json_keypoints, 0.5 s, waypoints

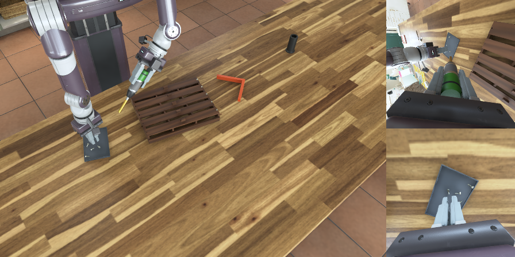R 418 -230 45, 1 0 -100, 30 -95 0, 8. L 392 -11 216, 11 -70 -71, 10 72 -69, 33. Base. Camera 1247 -292 1022, -54 33 -77, 51 86 1
{"right": {"points": [417.6, -230.1, 165.1, 414.1, -216.5, 45.1, 422.5, -243.4, 45.1]}, "left": {"points": [378.6, 72.9, 301.4, 394.1, 8.2, 198.0, 389.0, -29.9, 234.7]}, "base": [0.0, 0.0, 0.000]}

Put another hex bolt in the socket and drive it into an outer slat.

{"right": {"points": [419.2, -226.3, 135.4, 415.5, -212.3, 15.4, 424.3, -240.1, 15.4]}, "left": {"points": [379.0, 74.0, 302.3, 392.5, -2.4, 210.1, 390.6, -17.6, 225.0]}, "base": [-0.8, -0.3, 0.000]}
